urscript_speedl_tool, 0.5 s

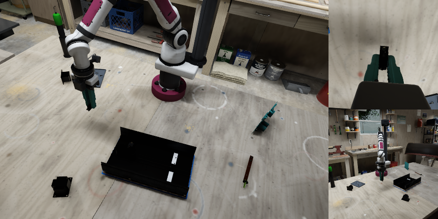R -232 566 554, -2 100 1, -92 -2 38, 13. Camera 1432, 6 72 69, 100 -8 0

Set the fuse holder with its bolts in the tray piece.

speedl(in_tool([0.085, -0.197, -0.062, 0.01, 0.00, -0.10]), a=5)
rq_move(232)
